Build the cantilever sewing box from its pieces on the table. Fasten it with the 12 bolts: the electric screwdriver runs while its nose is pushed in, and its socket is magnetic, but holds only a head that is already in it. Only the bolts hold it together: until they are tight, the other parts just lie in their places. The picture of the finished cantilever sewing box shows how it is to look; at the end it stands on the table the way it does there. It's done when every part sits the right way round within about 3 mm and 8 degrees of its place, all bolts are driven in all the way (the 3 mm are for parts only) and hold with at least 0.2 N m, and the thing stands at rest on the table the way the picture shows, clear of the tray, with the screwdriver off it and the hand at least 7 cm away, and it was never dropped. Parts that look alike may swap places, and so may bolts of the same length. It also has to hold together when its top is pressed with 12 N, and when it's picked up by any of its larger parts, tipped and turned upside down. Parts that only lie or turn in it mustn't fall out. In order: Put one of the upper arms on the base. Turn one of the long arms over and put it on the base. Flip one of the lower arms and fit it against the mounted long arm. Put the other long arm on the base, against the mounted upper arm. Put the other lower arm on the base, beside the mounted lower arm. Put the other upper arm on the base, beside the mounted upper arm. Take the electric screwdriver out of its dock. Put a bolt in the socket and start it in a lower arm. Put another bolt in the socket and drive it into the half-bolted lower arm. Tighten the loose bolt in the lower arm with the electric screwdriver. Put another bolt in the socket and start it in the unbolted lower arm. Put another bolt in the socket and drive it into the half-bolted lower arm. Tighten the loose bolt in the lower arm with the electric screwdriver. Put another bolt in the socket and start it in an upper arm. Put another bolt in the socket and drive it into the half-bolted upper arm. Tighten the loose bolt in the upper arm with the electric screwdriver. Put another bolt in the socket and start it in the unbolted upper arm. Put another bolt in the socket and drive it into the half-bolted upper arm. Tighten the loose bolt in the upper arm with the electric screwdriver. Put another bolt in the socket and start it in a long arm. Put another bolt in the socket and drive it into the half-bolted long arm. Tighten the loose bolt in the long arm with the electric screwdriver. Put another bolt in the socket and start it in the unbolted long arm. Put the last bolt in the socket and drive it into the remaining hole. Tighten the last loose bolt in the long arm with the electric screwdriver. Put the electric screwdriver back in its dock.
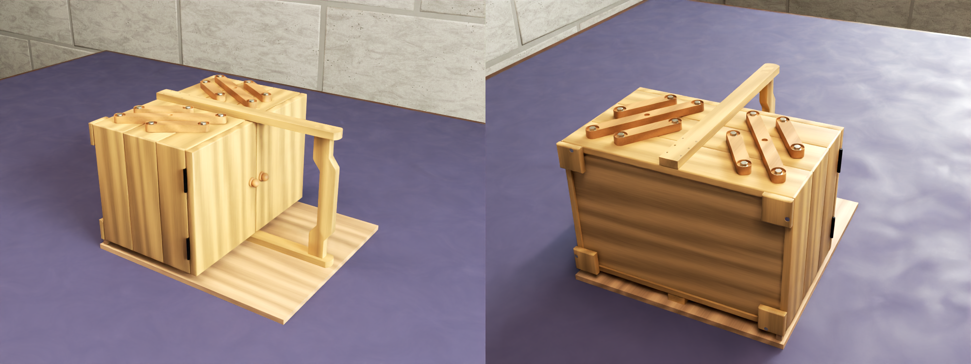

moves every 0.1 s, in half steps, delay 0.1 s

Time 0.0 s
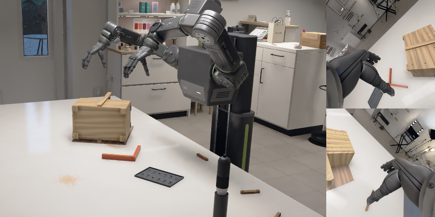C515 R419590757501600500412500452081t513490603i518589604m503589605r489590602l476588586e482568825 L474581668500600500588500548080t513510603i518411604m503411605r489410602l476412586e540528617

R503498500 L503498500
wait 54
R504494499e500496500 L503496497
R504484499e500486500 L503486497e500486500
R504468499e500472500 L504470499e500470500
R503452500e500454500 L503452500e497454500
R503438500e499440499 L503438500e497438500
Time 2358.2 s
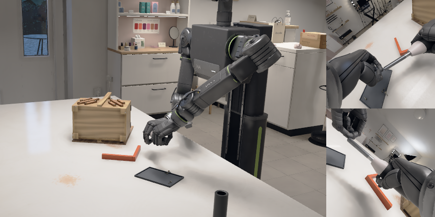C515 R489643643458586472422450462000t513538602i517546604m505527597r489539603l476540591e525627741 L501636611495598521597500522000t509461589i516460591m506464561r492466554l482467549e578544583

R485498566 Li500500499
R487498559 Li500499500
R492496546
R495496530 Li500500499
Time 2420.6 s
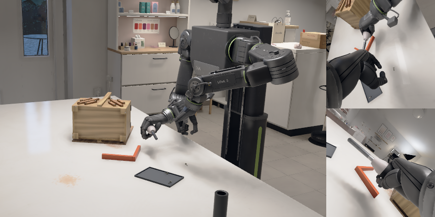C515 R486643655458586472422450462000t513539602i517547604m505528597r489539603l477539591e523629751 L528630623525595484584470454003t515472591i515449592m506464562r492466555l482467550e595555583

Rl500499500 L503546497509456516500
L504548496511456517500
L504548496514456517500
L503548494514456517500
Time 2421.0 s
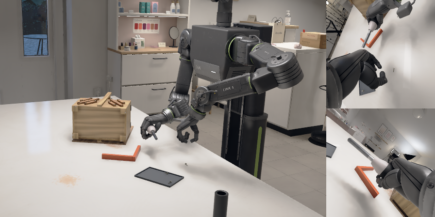C515 R486643655458586472422450462000t513539602i517547604m505528597r489539603l476540591e523628752 L528638623519598495595480476003t515472591i515449592m506464562r492466555l482467550e599558584

L503548494516458517500
L506548495519460518500
L506550495521462519500
L506548495522464518500
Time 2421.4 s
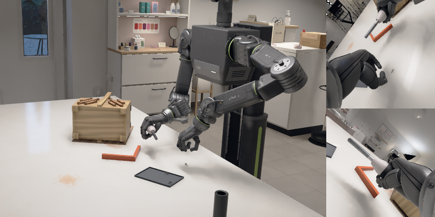C515 R486643655458586472422450462000t513539602i517547604m505528597r489539603l476540591e523628752 L528647622509599509600491497003t515472591i515449592m506464562r492466555l482467550e603561585

L506544495521468516500
L506534497518474513500
L506524500512482510500
L504514502508488506500
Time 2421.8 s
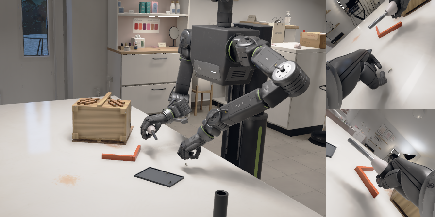C515 R486643655458586472422450462000t513539602i517547604m505528597r489539603l476540591e523628752 L528653621499598520599499512003t515472591i515449592m506464562r492466555l482467550e605565586

hold
hold
hold
hold
hold
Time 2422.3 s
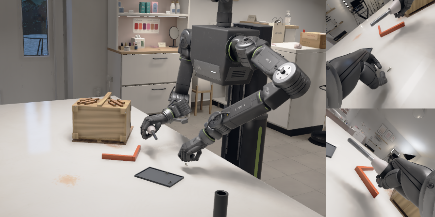C515 R486643655458586472422450462000t513539602i517547604m505528597r489539603l476540591e523628752 L528654621497597522599500515003t515472591i515449592m506464562r492466555l482467550e605565586

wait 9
L500500503
L498502507
L498504510
L497506511
L497506511500498500500
L497506511
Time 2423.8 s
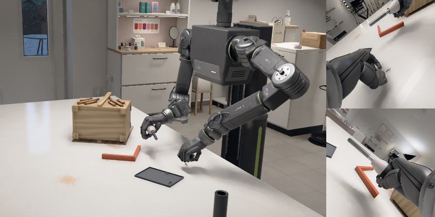C515 R486643655458586472422450462000t513539602i517547604m505528597r489539603l476540591e523628752 L528655622497597522599499515003t515472591i515449592m506464562r492466555l482467550e604567586

Rt498511496l501498499 L501496501500500500500
hold
L503494497
hold
